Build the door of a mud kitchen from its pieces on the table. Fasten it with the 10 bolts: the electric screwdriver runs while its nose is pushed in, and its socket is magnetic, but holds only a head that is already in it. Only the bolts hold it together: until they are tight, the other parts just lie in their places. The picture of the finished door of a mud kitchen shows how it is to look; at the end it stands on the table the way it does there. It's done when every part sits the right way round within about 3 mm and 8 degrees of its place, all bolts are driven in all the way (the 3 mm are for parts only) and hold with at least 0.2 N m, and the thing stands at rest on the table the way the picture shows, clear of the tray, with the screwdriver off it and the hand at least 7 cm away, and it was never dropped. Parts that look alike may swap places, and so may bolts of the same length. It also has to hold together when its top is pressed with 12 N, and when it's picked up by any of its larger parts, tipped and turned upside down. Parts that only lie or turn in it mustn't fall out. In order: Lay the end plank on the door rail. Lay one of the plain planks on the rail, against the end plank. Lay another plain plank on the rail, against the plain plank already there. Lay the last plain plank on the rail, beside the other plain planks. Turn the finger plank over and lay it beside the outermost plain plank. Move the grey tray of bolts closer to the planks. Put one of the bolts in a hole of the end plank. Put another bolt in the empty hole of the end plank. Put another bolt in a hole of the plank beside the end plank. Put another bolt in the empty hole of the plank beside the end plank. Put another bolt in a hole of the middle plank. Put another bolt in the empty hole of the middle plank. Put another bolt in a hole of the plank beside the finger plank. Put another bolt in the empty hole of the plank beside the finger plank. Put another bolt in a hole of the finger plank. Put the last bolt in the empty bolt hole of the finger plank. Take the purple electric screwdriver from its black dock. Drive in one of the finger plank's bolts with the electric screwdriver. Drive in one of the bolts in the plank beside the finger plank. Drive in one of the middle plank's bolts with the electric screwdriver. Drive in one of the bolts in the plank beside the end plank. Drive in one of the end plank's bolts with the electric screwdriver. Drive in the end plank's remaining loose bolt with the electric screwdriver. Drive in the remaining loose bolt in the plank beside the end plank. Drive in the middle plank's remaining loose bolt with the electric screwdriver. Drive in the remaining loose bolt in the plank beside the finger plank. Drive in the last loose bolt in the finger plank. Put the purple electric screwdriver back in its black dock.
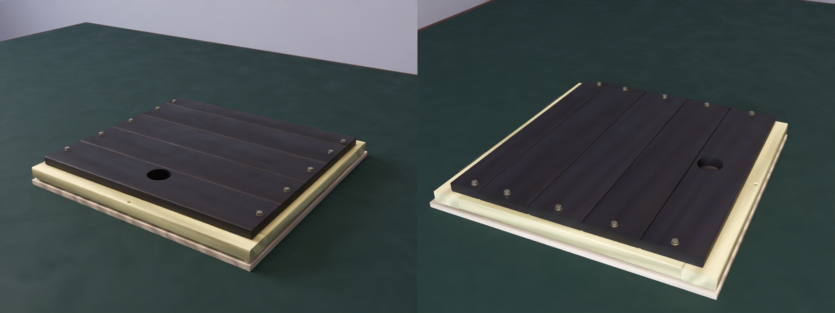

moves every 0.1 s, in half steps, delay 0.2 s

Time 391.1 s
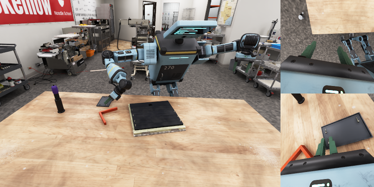C528 R435645480429571502515511598013e435576538 L685590503500600500406500534071e718554570

R498510501
R500510500
R500510500
R500508500
R502508499
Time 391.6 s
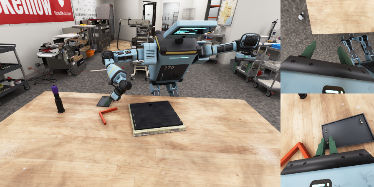C528 R435648480429570498507510599013e435576539 L685590503500600500406500534071e718554570

R502510499
R500500500
hold
hold
hold
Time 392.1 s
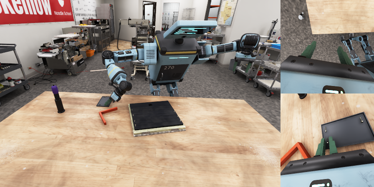C528 R435648480429570498507510599013e435576538 L685590503500600500406500534071e718554570

hold
hold
R502500499500500500487
hold
hold
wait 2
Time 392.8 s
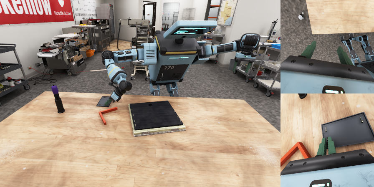C528 R435648480429570498507510599006e435576538 L685590503500600500406500534071e718554570

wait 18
R500498500
R500492500500500497500
R502478499
R506466498500500497500
R522458496500500493500
R538454494500498487500
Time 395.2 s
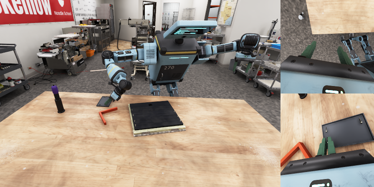C528 R435646480430571498507510599006e435576540 L685590503500600500406500534071e718554570

R558458491500498480500
R576464491500500473500
R593470487500500467500
R602476486499500463500
R609482485500498460500
